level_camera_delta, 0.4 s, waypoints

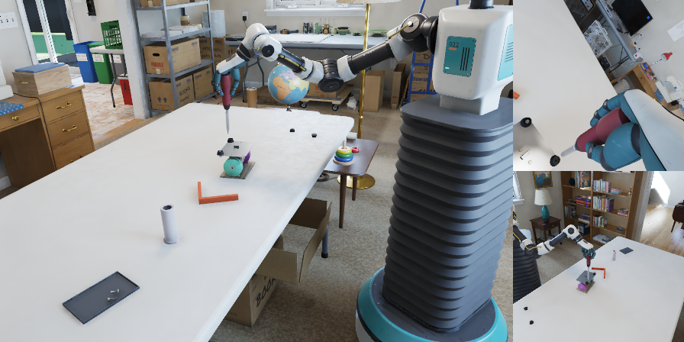R -123 380 1478, -10 99 14, -99 -8 -9, 22, tips 15 29 124, 23 65 125, 6 68 125, -10 43 56, -22 42 51. Base. Camera 682, -2 43 90, 100 4 0

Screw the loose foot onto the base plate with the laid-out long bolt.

R498488529484541501485t501518494i499492497m500489495r500500500l500500500 B500500500
